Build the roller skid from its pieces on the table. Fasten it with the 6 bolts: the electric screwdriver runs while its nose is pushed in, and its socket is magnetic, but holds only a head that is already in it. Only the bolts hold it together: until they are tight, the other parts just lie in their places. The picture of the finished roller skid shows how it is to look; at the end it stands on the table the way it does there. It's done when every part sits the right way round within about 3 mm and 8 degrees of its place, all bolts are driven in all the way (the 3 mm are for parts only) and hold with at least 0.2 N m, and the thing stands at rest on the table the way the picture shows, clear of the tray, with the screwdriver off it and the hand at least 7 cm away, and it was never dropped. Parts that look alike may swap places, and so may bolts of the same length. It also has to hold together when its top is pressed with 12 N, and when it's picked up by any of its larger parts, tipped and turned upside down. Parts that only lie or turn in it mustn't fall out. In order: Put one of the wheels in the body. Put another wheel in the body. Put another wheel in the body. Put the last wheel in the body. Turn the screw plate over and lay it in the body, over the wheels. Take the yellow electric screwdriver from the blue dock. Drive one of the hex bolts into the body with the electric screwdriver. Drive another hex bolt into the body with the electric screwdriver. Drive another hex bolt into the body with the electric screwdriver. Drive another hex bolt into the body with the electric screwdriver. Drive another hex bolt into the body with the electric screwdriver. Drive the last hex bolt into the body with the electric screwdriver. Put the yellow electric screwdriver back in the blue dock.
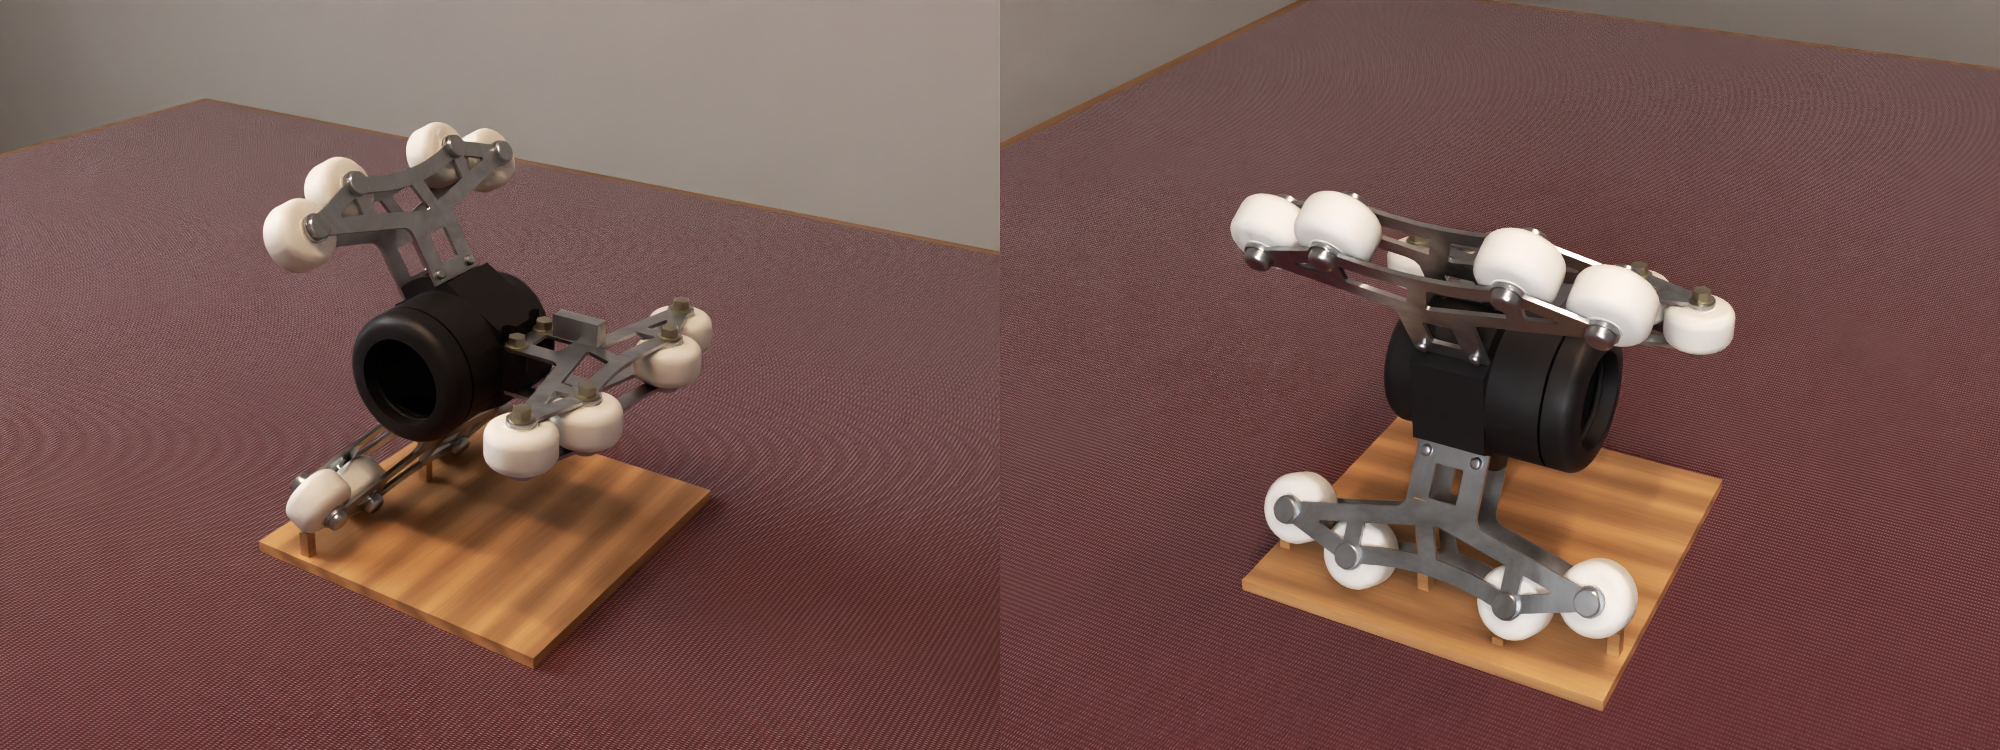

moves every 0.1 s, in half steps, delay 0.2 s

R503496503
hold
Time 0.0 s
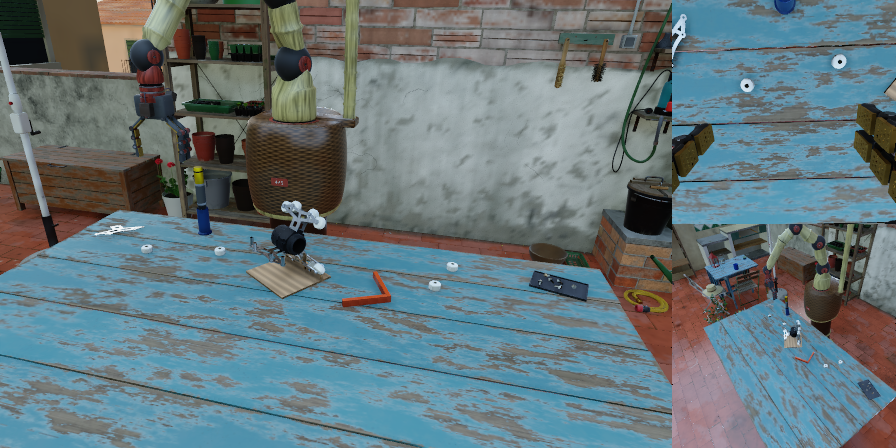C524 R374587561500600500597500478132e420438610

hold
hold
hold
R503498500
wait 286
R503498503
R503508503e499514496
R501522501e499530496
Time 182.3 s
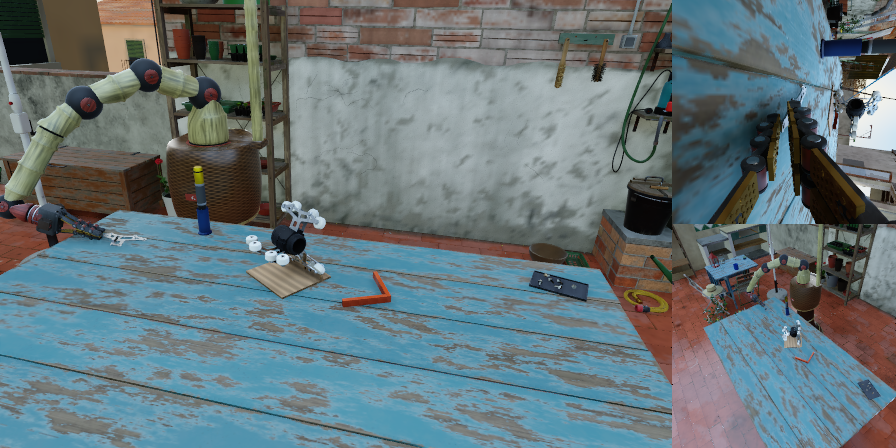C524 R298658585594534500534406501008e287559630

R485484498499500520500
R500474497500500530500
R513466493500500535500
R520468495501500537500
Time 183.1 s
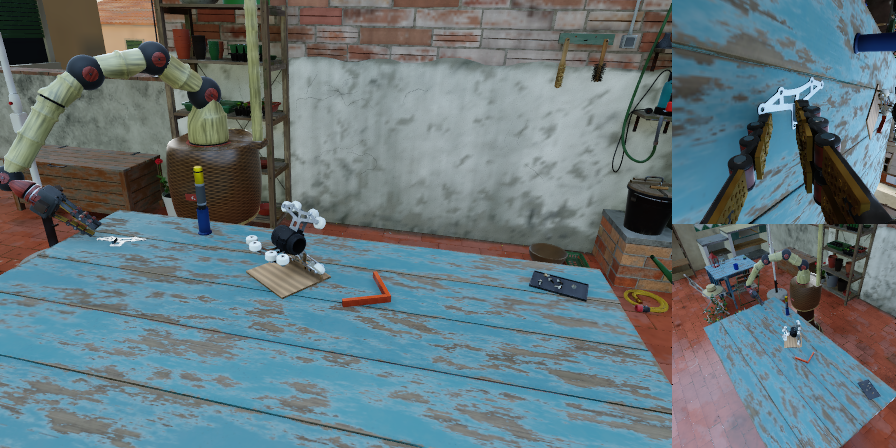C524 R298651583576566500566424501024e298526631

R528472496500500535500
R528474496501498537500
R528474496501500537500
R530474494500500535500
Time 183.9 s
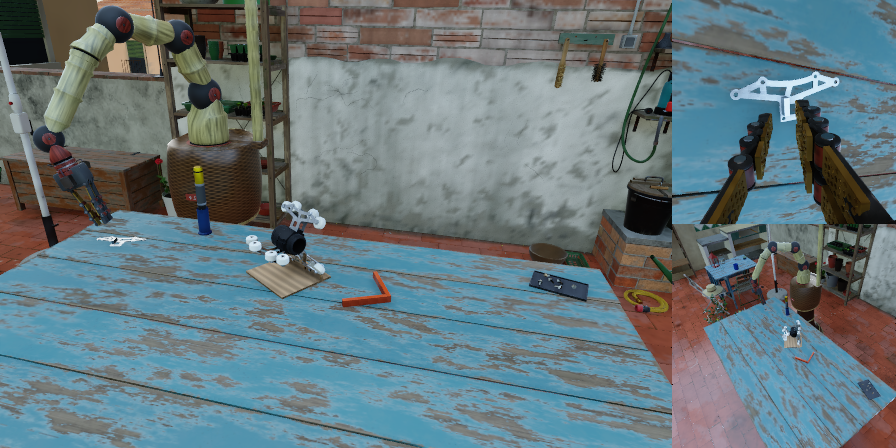C524 R311642581531595500595469501024e327494635

R531490496500500533500
R526500495500500530500
R516508496501500518500
R507512499501500510500
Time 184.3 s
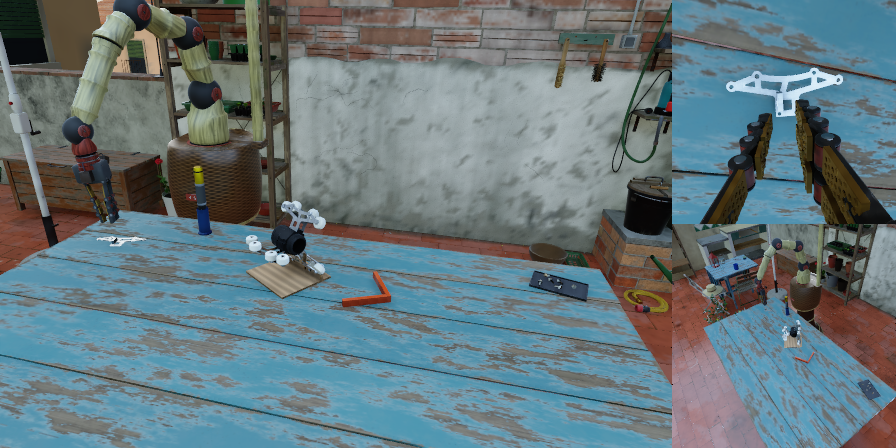C524 R317640579506600499600494501024e340488635

R499512501
R498508504
R498506504
R500504503
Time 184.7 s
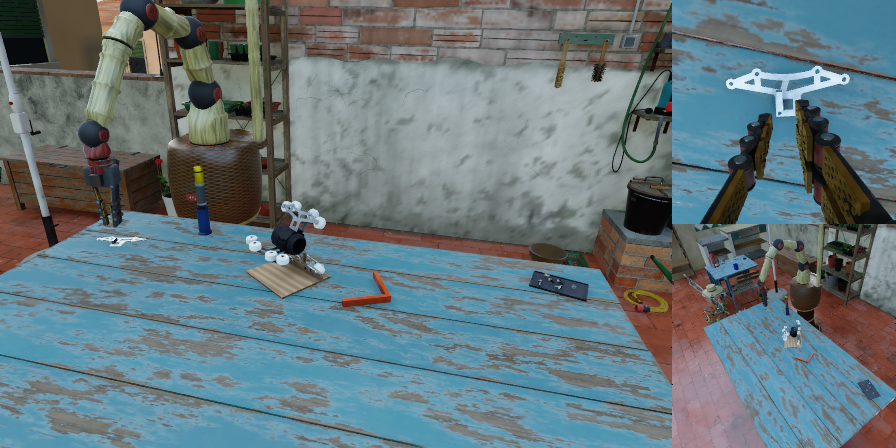C524 R319644578499600500600501501024e342489634

R501500501
R501498501
hold
hold
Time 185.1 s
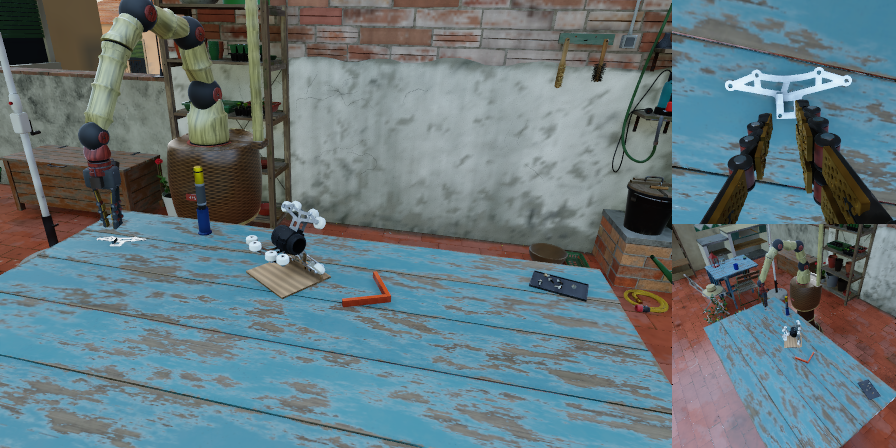C524 R319645578499600500600501501024e342490633

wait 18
R500502503
R498512504
R495522507
R494530508
R495530507
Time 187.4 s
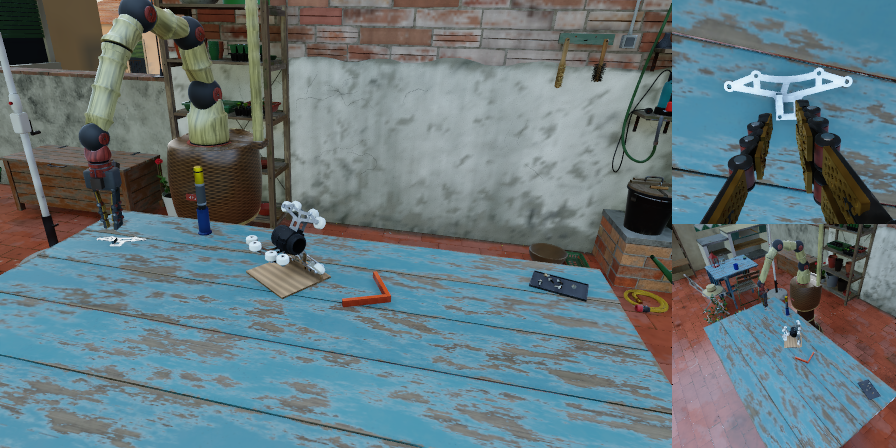C524 R319647579500600500600500501024e341492632

R497526506
R497520503
R499516501
R499514501
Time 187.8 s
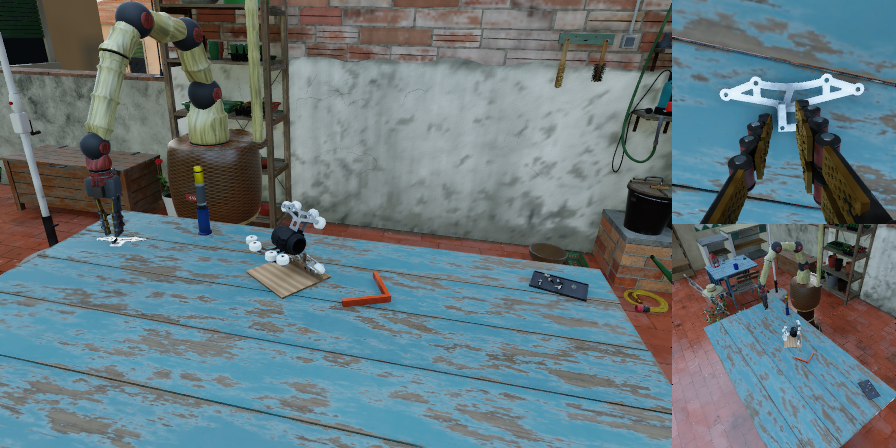C524 R318654580500600500600500501024e339496629

R499514501
R500512503
R503508503
R503502503
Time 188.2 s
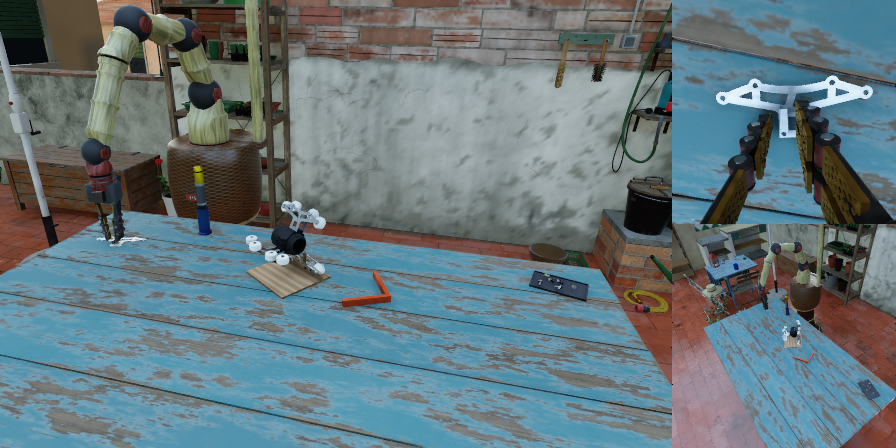C524 R317658579500600500600500501024e338498628

hold
R500498503500498500476
hold
hold
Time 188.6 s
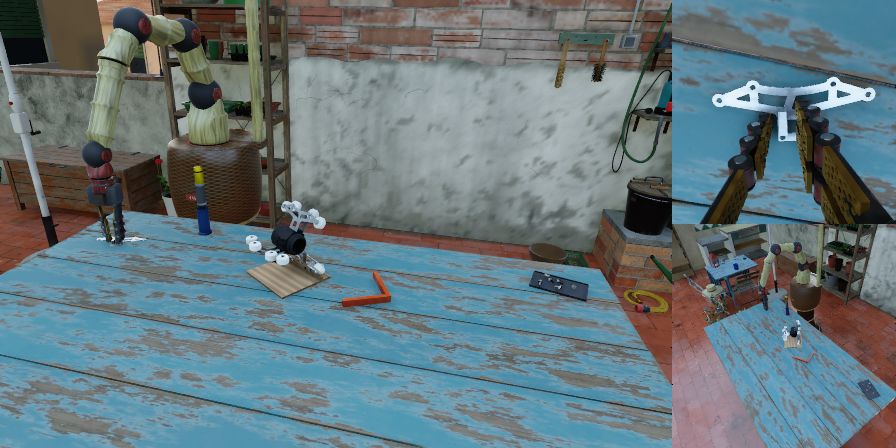C524 R318659580500600500600500501024e338499628

hold
hold
hold
hold
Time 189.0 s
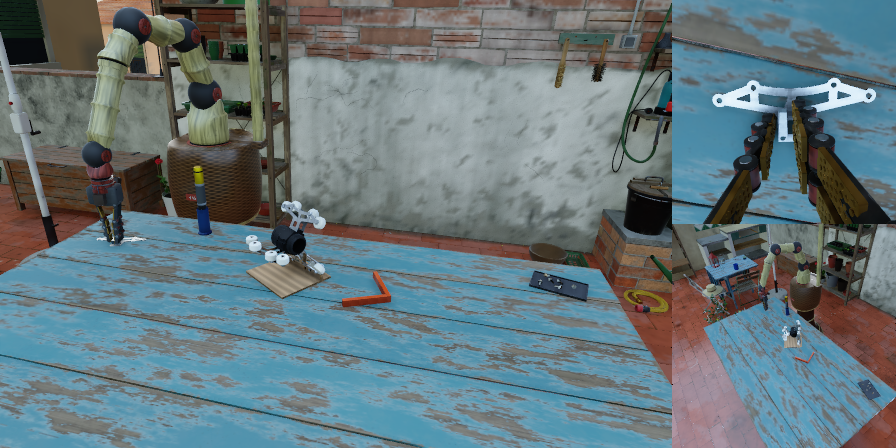C524 R318659580500600500600500502008e338499628

hold
hold
hold
hold
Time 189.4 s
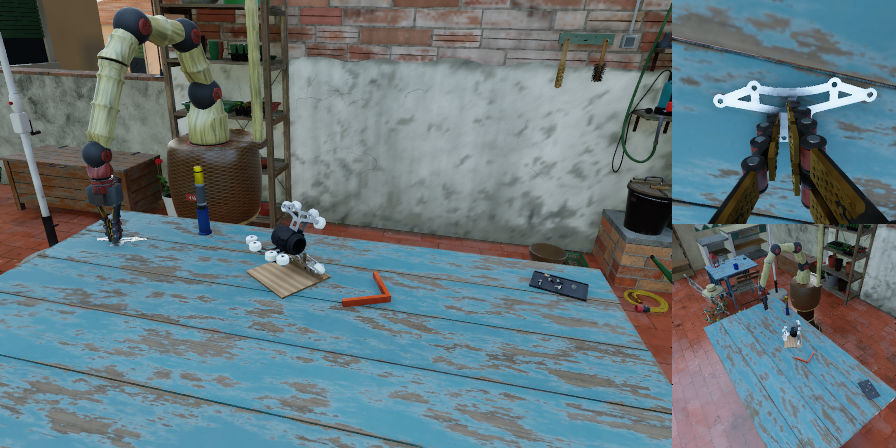C524 R318659580499600500600501502007e338499627

hold
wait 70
R501492501
R501484501
R507470499500494500500
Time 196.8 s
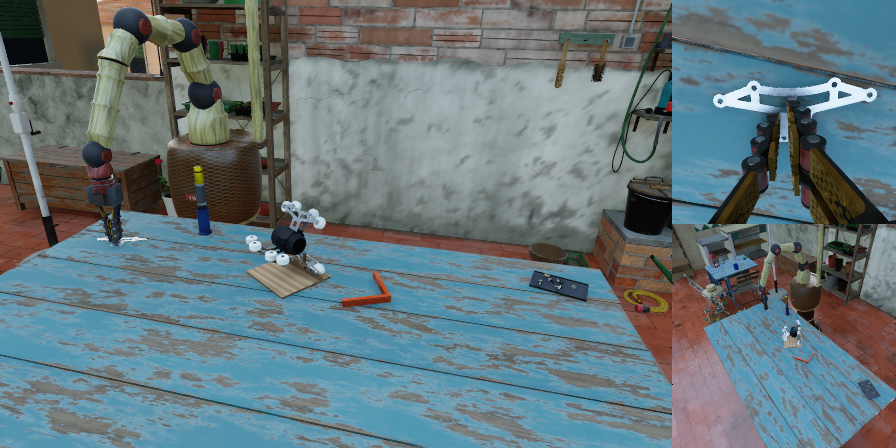C524 R318659580500600500600500502007e338499628

R516456496500484500500
R536446483500474500500
R561444471500466500500
R578448464500464500500
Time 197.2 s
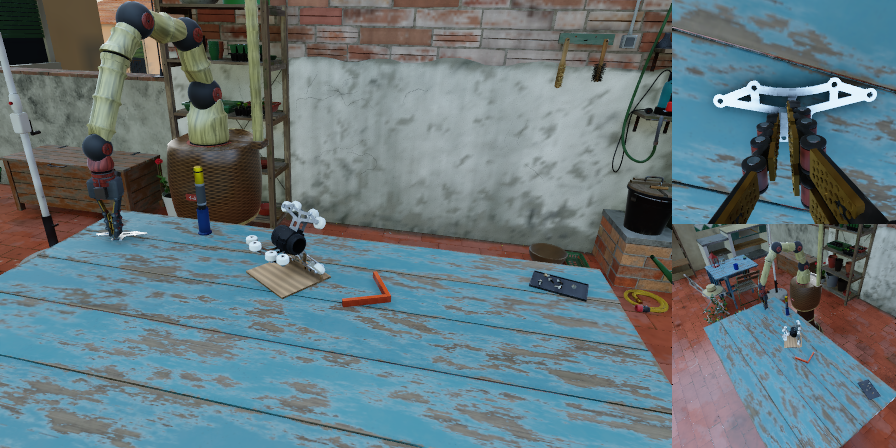C524 R321650578499600500599501513007e342493630

R584454461500464500500
R585460462501464499500
R583462467500464497500
R582464468499464499500
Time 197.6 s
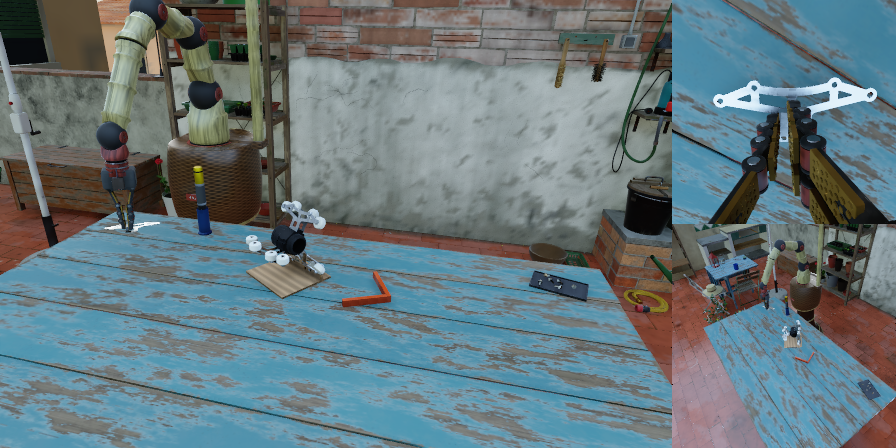C524 R339641570498600500592502539007e354488630

R581466469499462499500
R581468467500462497500
R579472465500464497500
R576476468500464497500
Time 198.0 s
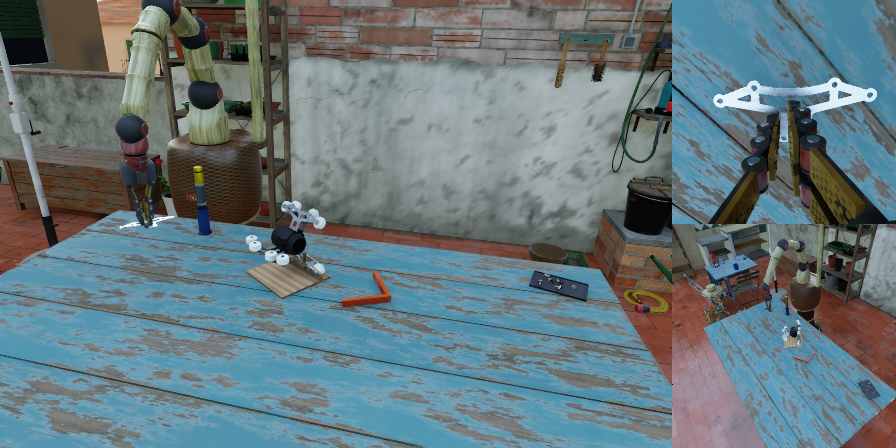C524 R357634563499600500577501564007e363485630

R575474469499464499500
R572472469499464499500
R571474470500464500500
R569474466499464499500
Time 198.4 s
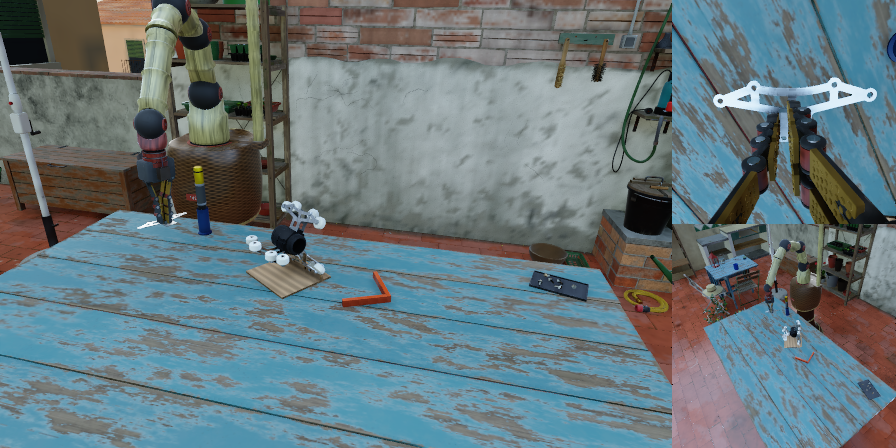C524 R373629556499600500557501582007e371485628

R571476465500462497500
R572478466500462497500
R574478468500464500500
R573482470500464500500
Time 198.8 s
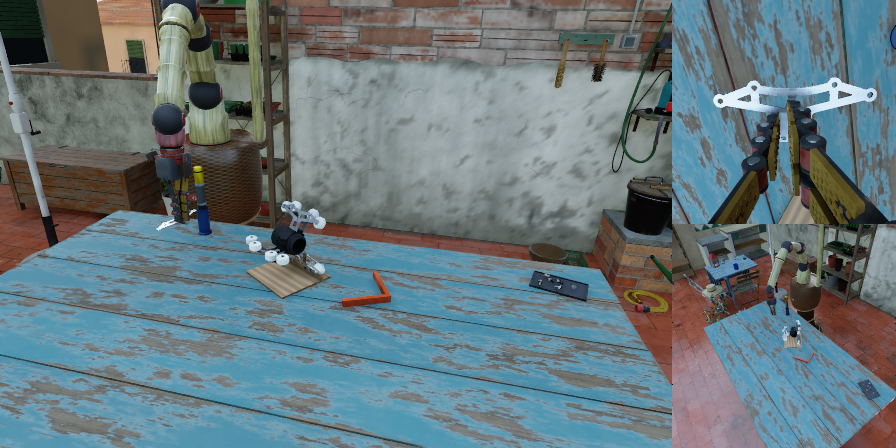C524 R388624547499600500532500595007e379486625

R573484470499464499500
R573486470499464499500
R573482470499464499500
R576482471499464499500
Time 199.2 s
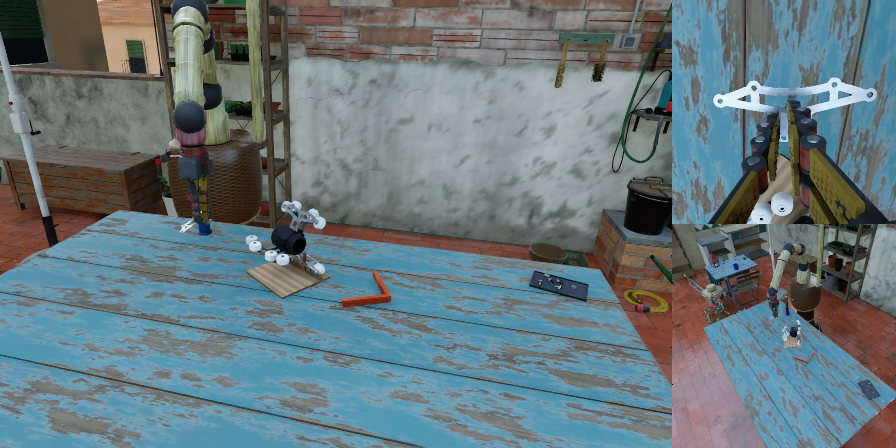C524 R405622540499600500505500600007e387490622

R579482468499464499500
R581486467499464499500
R581490464499462499500
R581492464499464499500
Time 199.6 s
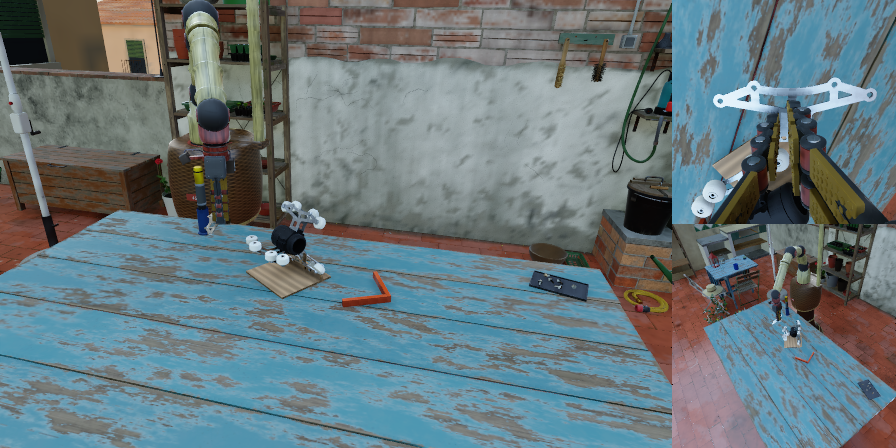C524 R422619532499600500477500597007e395495618

R584490464499464499500
R586492464499464499500
R586498464499464499500
R571510470499466499500
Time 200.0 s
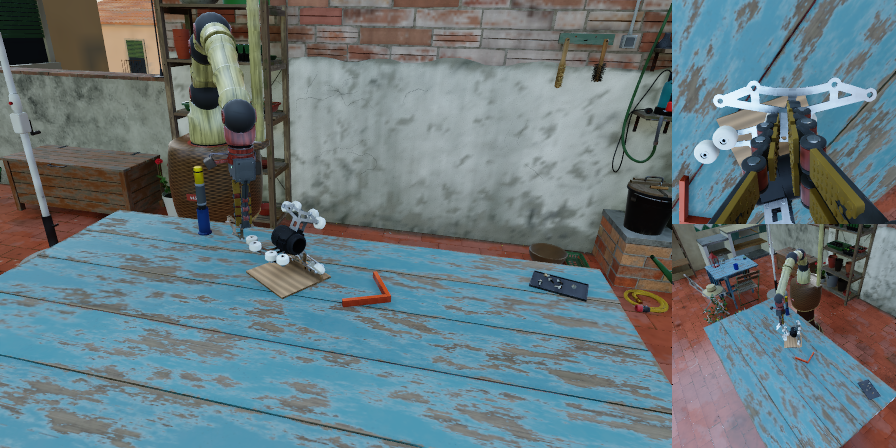C524 R440618523499600500451499587007e405504612

R548520481499470499500
R523522492499478499500
R507516499497488497500
R500510503
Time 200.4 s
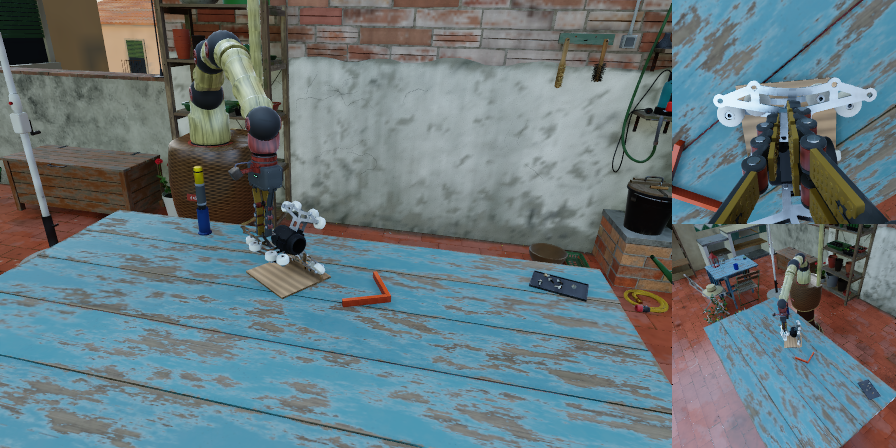C524 R452622518499600501433499574007e412515608

R497506503
R497506503
R498504504
R498500504
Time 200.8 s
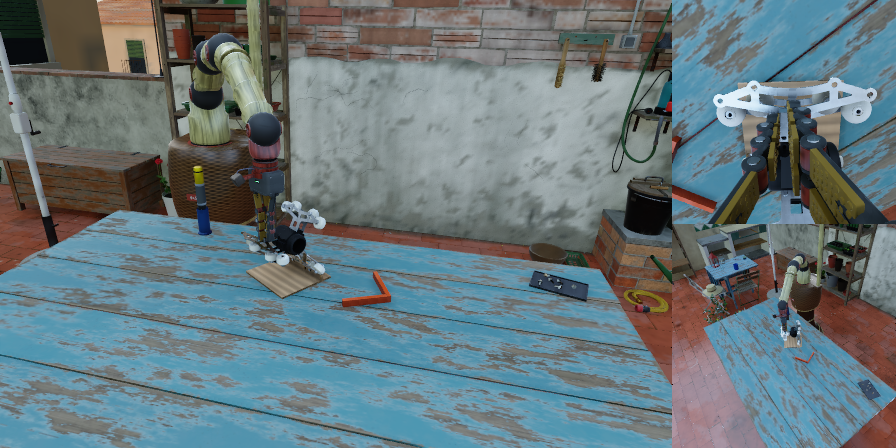C524 R452625518500600500432500573007e412516607

hold
hold
hold
hold
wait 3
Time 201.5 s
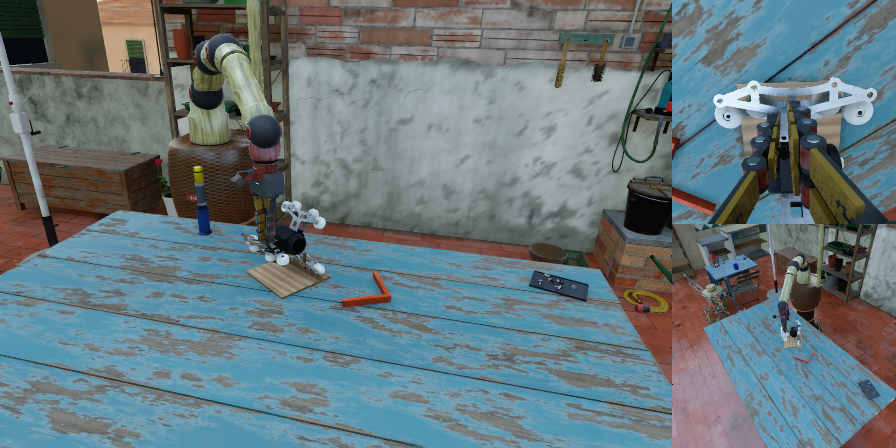C524 R452626518500600500432500573007e412516607

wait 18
R500496506
R505496509
R509496513
R512496516
R512496516501502501500
R509498513
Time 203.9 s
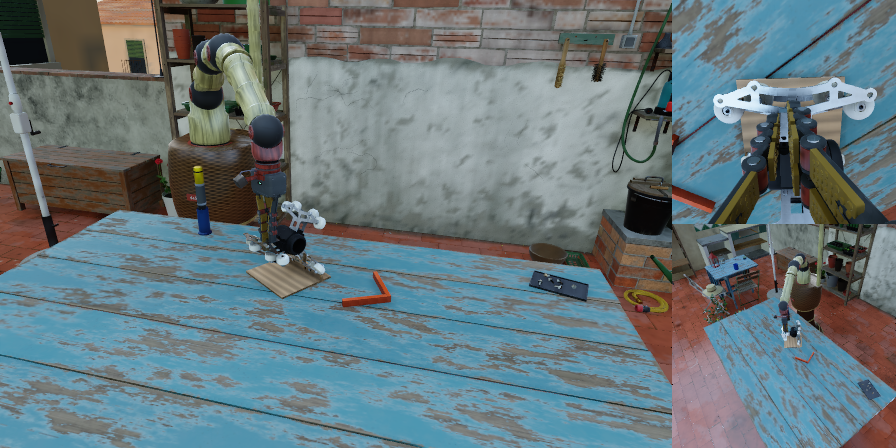C524 R454626520500600499432500573007e413515608

R508502509
R505502509
R503500506
R498500504
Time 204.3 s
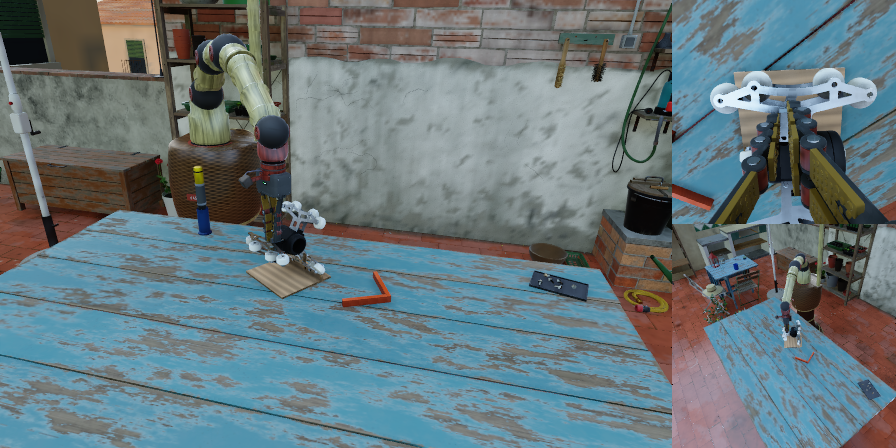C524 R456627521499600500433499574007e414516609

R498500504
R500500503
hold
hold
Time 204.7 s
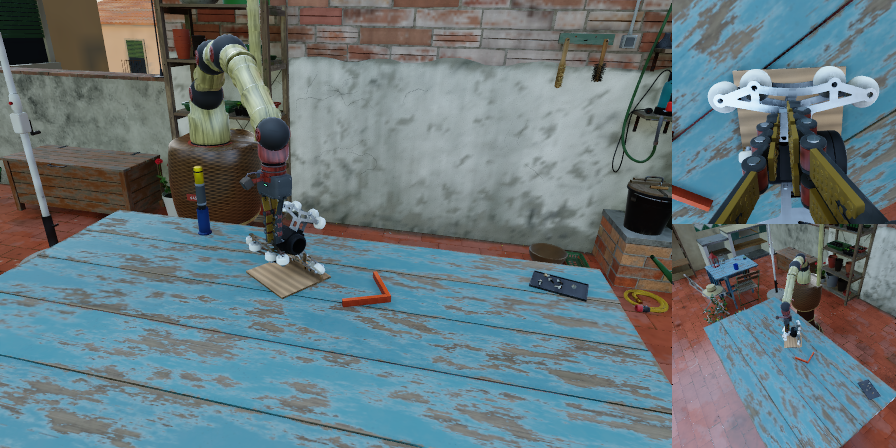C524 R457628522499600500433499574007e414516609

hold
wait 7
R498498504
hold
R498500504
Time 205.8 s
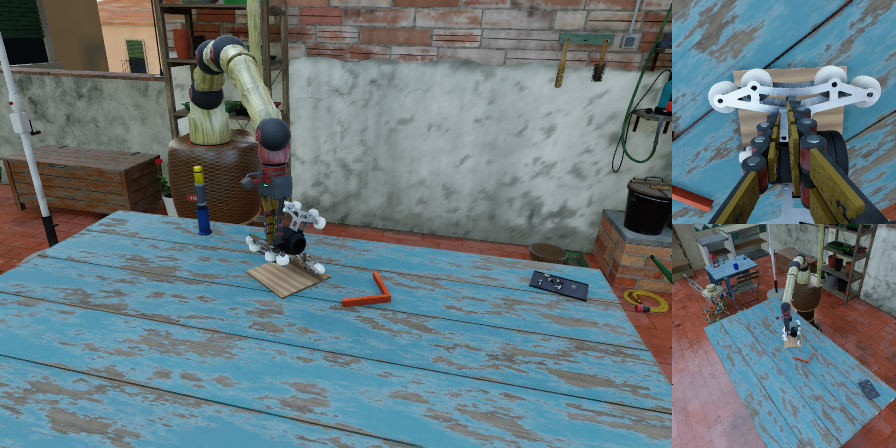C524 R457628522499600500433499574007e415516609

R497500503
R497500503
R498500504
hold
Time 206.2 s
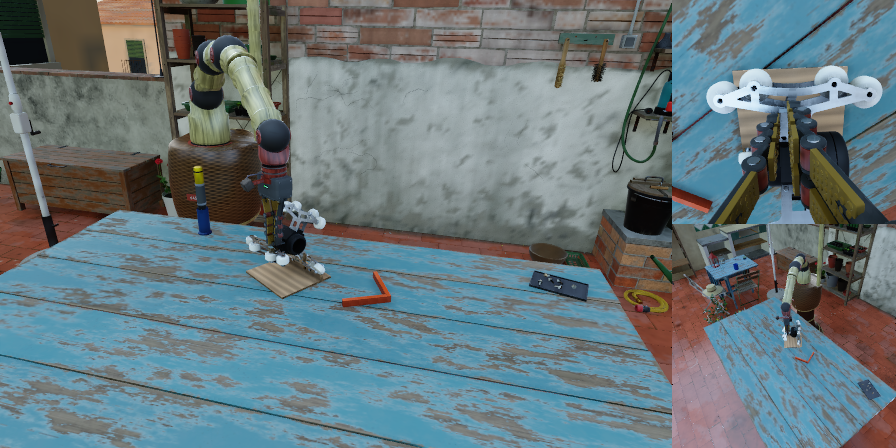C524 R457629522499600500433500574007e415517609

R500500503
R500502503
R498496504
hold
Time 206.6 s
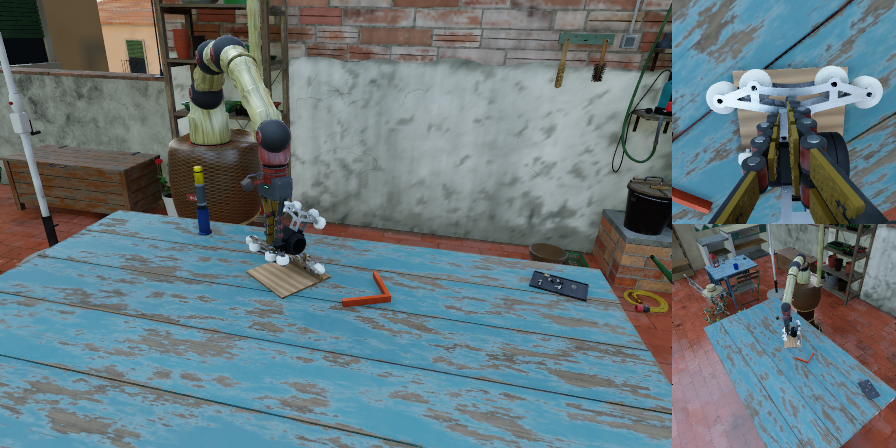C524 R457629522499600500433500574007e415517609

hold
hold
hold
hold
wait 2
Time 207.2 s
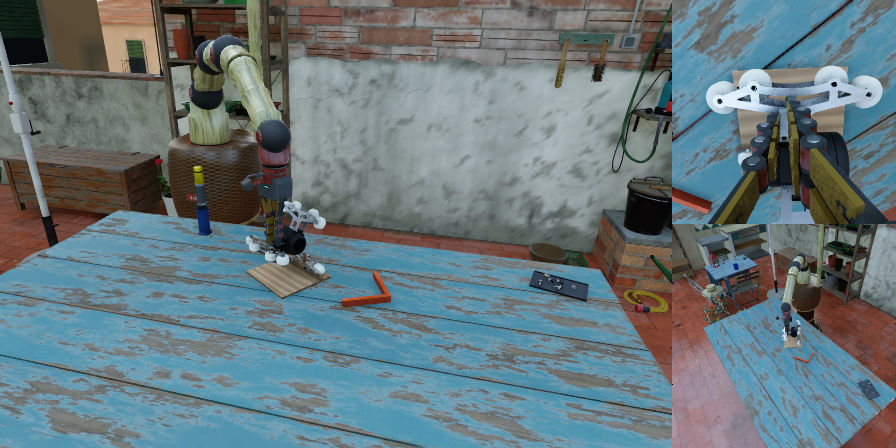C524 R457629522499600500433499574007e415517609

hold
hold
hold
R499496501500500500514
R499496501500500500511
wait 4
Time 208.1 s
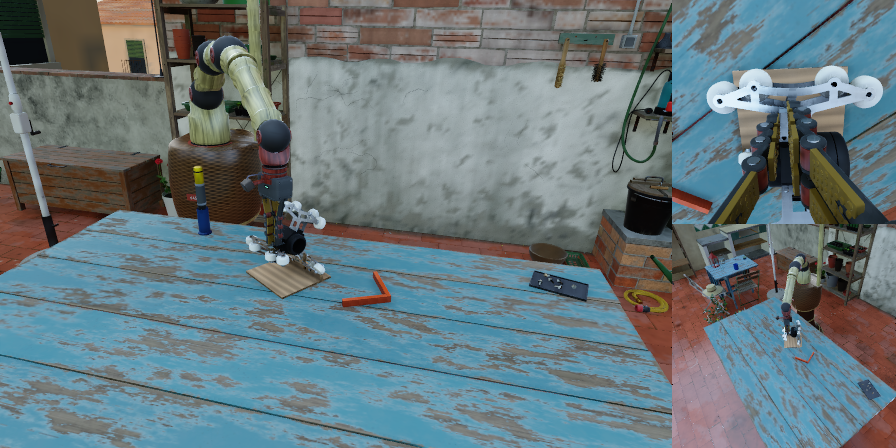C524 R457629522499600500433499574009e415517609

hold
hold
hold
hold
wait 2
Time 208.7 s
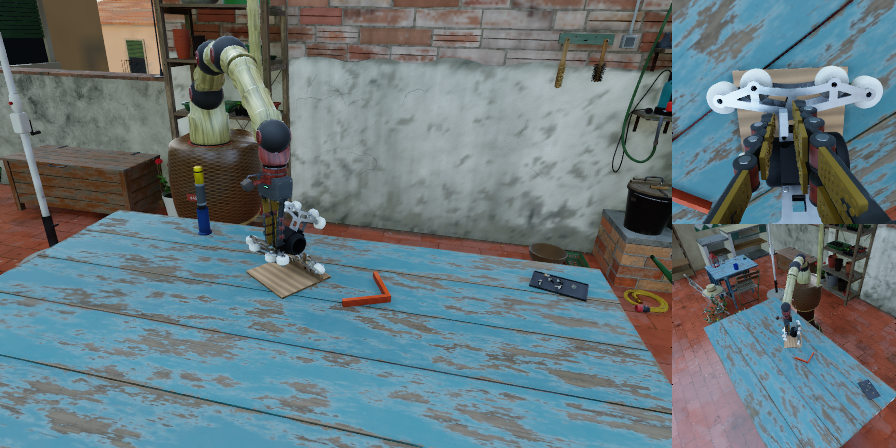C524 R457629522499600500433499574018e415517608

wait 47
R498492504
R498484504
R497474506
R495458507500504500500
R488448519500508500540
R471444546499512501540
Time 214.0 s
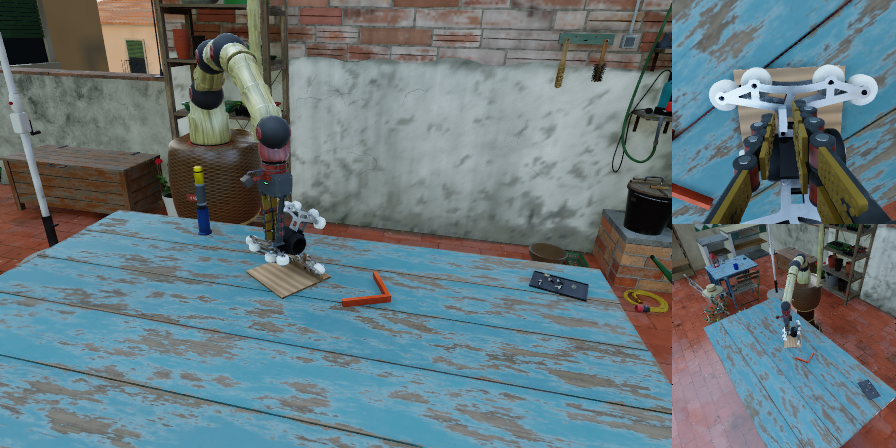C524 R456625522499600500434499575018e414514610

R457446572497518503540
R451452586495520507540
R451464591494518511540
R454474591494518514539
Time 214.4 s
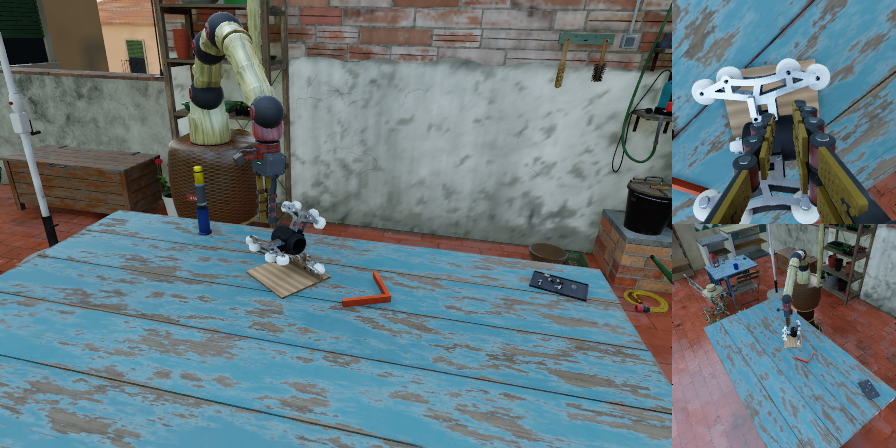C524 R449614535497600497443501582021e409496621

R454478591492518518500
R454482591492518524500
R457486592490516528500
R458492587487514531500
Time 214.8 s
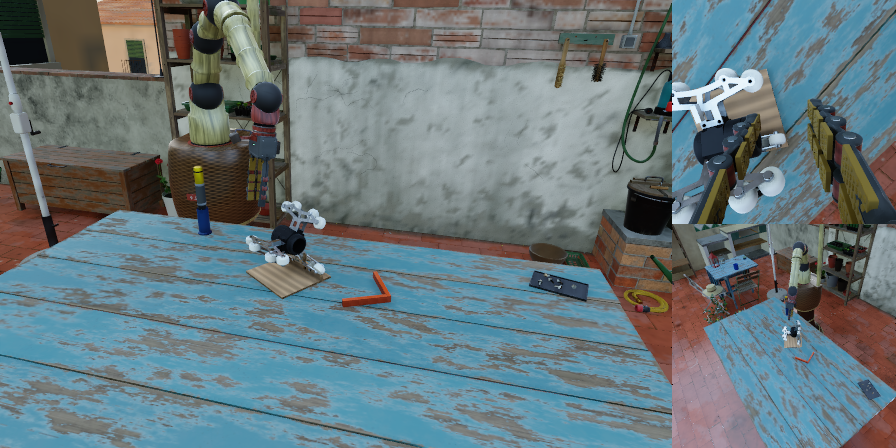C524 R439609555484598491454501589058e406483636

R461496585487514533500
R466500581487512536500
R469502572489510538500
R469506567490508536500
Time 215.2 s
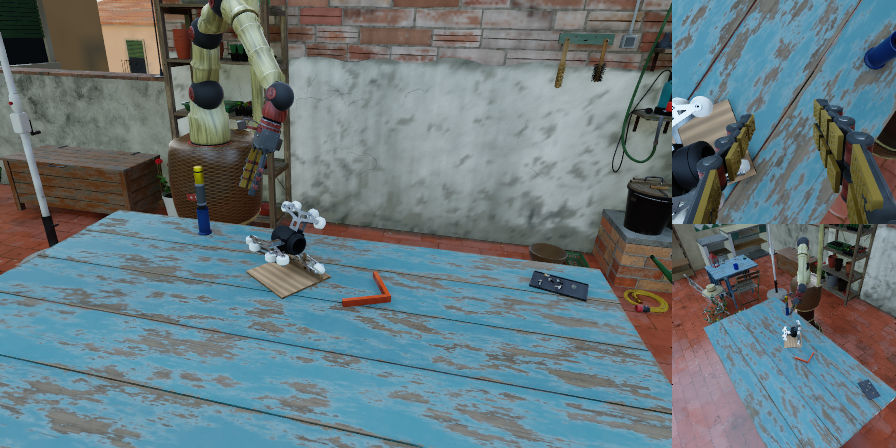C524 R431608573461591483463501593060e409479648

R468510562490506536500
R466510561489506538500
R466512561489506538500
R466512558487504536500
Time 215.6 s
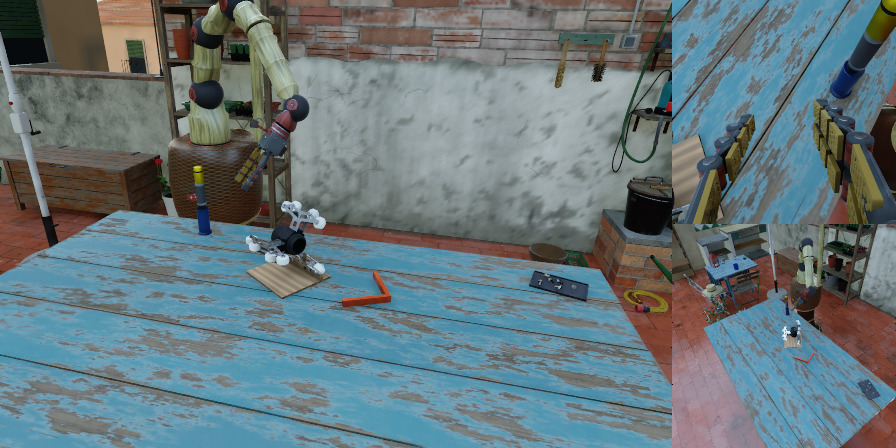C524 R424610586438575478467500595060e417482651

R464514555490502536500
R461516555490502536500
R457520553490504536500
R453522549490502536500
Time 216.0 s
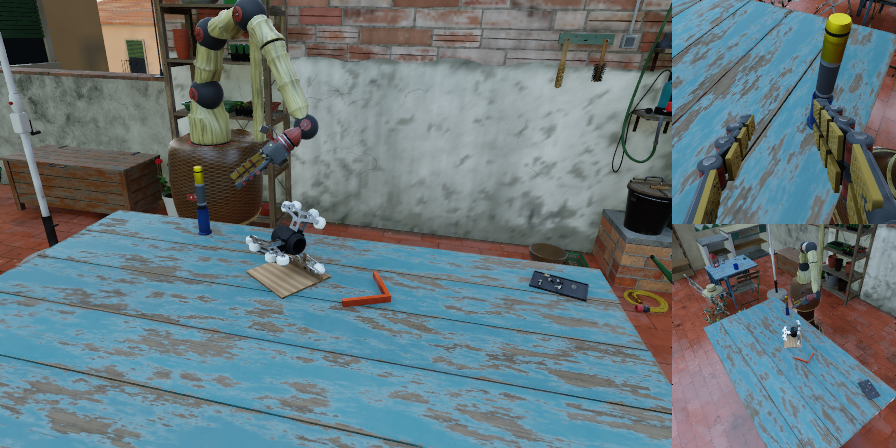C524 R417613598420554474469500595060e426491653

R453522543490502536500
R456522529489502532500
R463520515492500527500
R470512506495500515500
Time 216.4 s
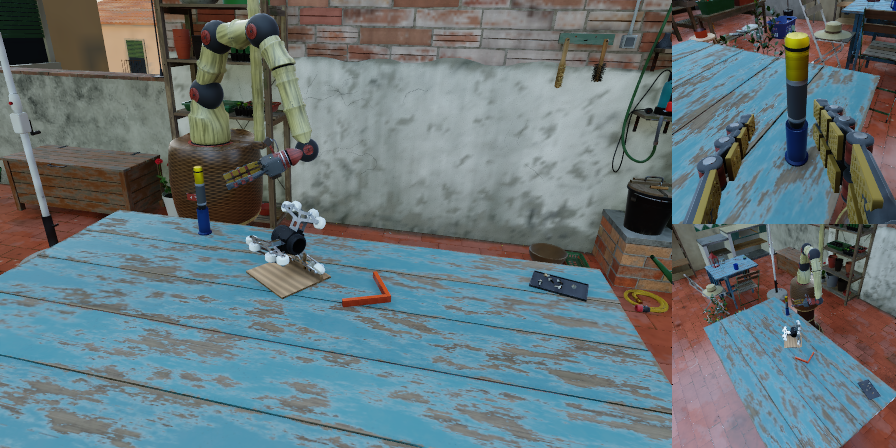C524 R408618607409529472470500596060e436505651

R474506502498500507500
R482502501
R489500502
R494498500
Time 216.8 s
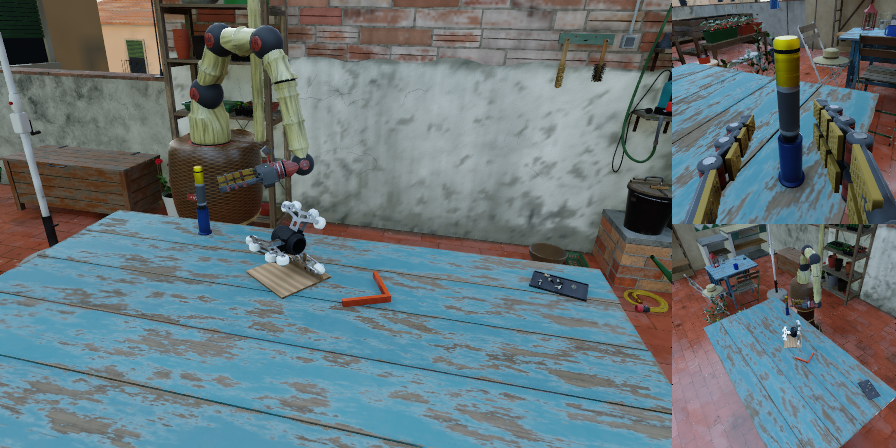C524 R403621607407521471470500596060e437510648

R496498501
hold
hold
hold
hold
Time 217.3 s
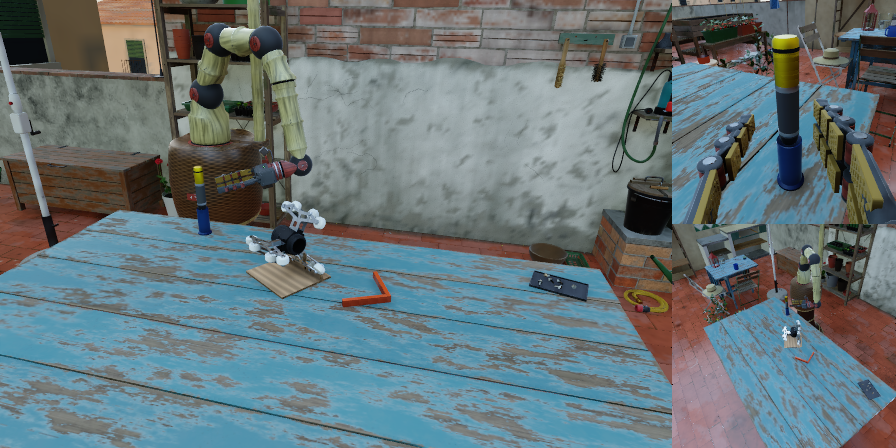C524 R402621607407521471470500595060e437510648

R499498501
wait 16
R497496503
R490498501
R482502501
R472504499
R467506500
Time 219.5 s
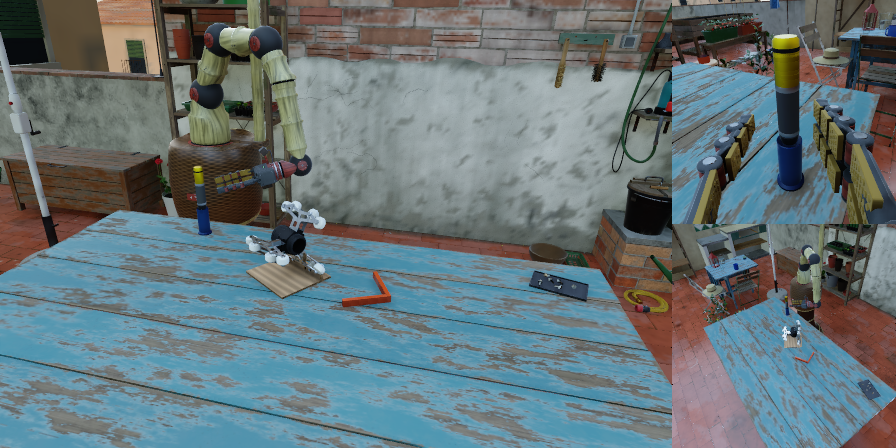C524 R401622607407521471470500595060e436510647

R470506500
R476504500499500501500
R480502499
R480502499
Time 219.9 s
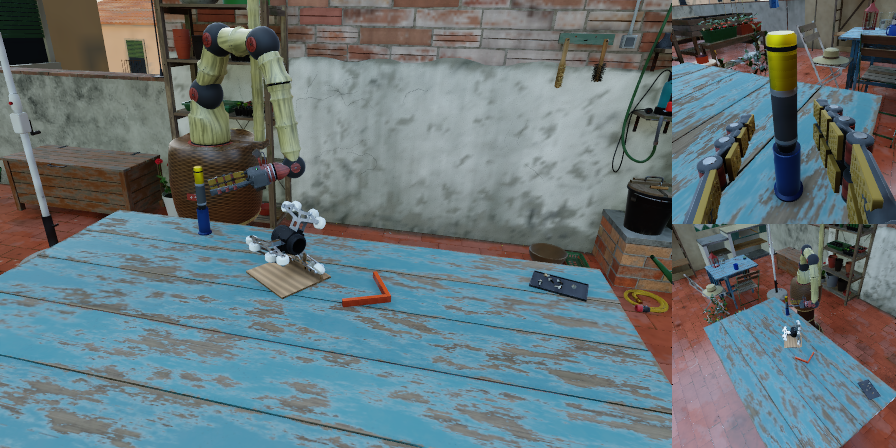C524 R395623606407521471470500595060e434511645

R482500498
R482500498
R482500498
R482502498
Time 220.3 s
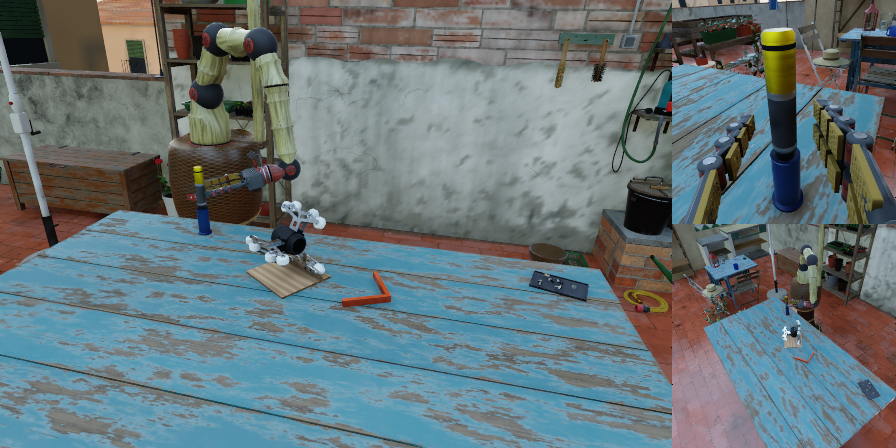C524 R391624605407520471470500596060e432511644

R482502498
R482502498
R486500499
R490498501
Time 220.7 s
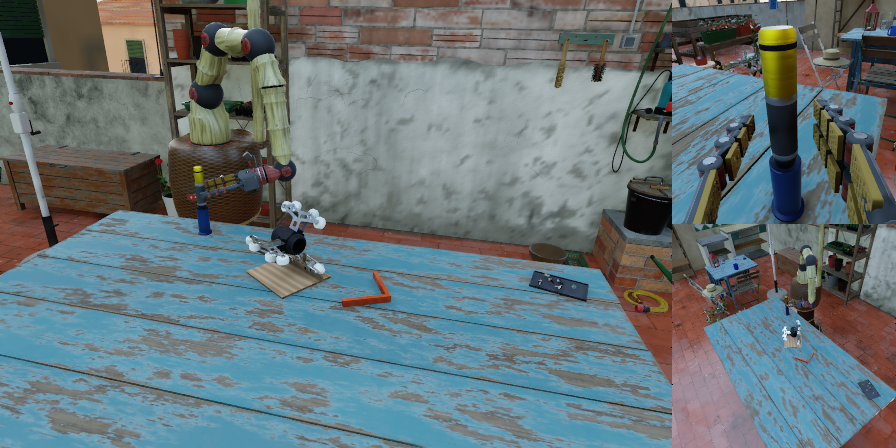C524 R387625604406520471470500596060e431512642

hold
hold
R499496501500500500460
R499496501500500500460
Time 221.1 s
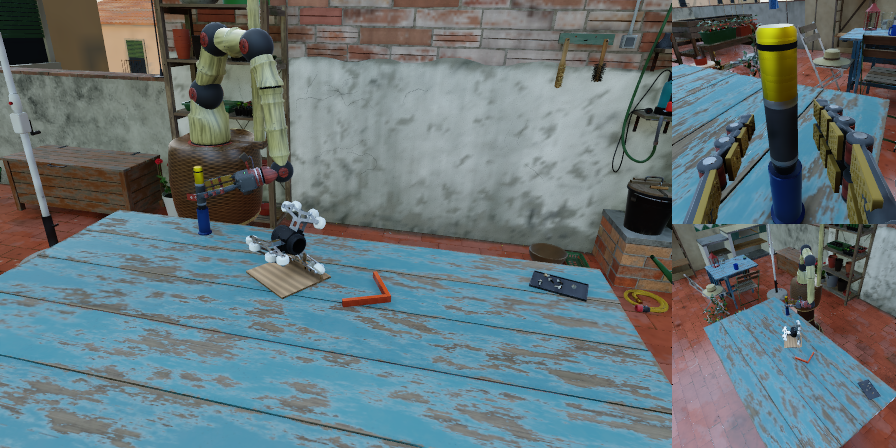C524 R386626603407520471470500596060e430512641

R499498501500500500460
hold
R498496504500500500460
R498496504499500499460
R499496501499500499463
